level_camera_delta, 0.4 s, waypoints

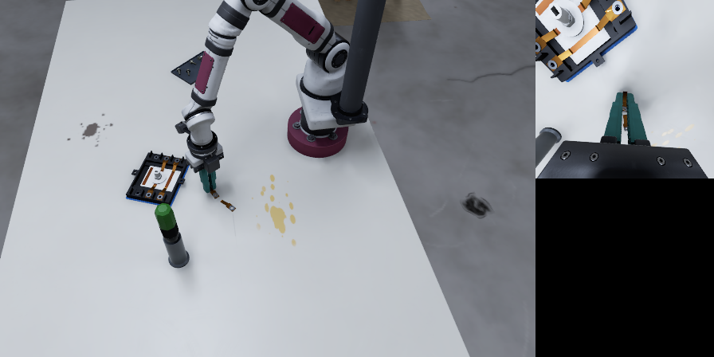R -144 881 671, 0 100 -1, 79 1 61, 7. Camera 1661, 0 78 62, 100 -1 0

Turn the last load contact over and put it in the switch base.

R454461501496529500493
